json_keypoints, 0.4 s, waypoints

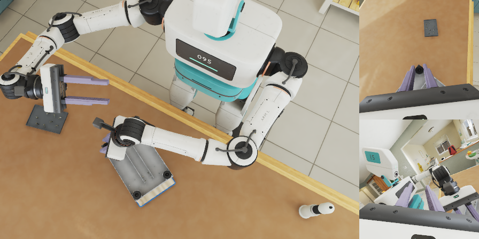R 403 -184 425, -42 91 0, 68 32 -66, 44. L 501 -181 176, 17 -46 -87, -94 -35 0, 28. Base. Camera 624 176 1220, -30 -16 -94, -49 87 0
{"right": {"points": [454.0, -293.1, 425.5, 381.3, -194.4, 446.0, 425.1, -174.2, 404.1]}, "left": {"points": [480.0, -125.3, 280.7, 478.3, -188.9, 176.2, 523.0, -172.2, 176.2]}, "base": [0.0, 0.0, 0.000]}

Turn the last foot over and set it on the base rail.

{"right": {"points": [453.4, -293.4, 425.8, 381.3, -194.3, 445.9, 425.3, -174.4, 404.1]}, "left": {"points": [479.6, -125.1, 277.1, 479.8, -189.0, 173.1, 522.0, -173.2, 173.2]}, "base": [-0.7, 0.0, 0.000]}
